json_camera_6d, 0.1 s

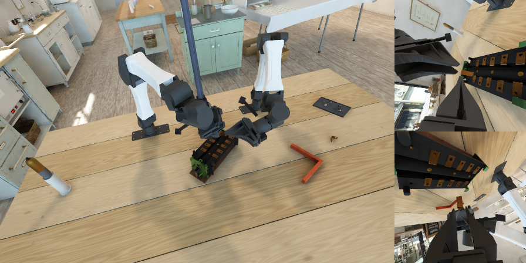R 71 6 719, 77 23 60, -10 -88 47, 23. L 115 2 728, -89 46 3, 25 43 87, 0. Camera 682, -11 -70 -70
{"right": {"position": [0.071, 0.006, 0.719], "rotation": [-0.634, 0.419, 0.650, -0.103, -0.879, 0.466], "gripper": 0.023}, "left": {"position": [0.115, 0.002, 0.728], "rotation": [-0.391, -0.776, 0.495, 0.251, 0.428, 0.869], "gripper": 0.000}}

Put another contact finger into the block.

{"right": {"position": [0.078, 0.008, 0.724], "rotation": [-0.635, 0.418, 0.650, -0.103, -0.879, 0.465], "gripper": 0.023}, "left": {"position": [0.115, 0.003, 0.728], "rotation": [-0.392, -0.775, 0.495, 0.251, 0.428, 0.868], "gripper": 0.000}}
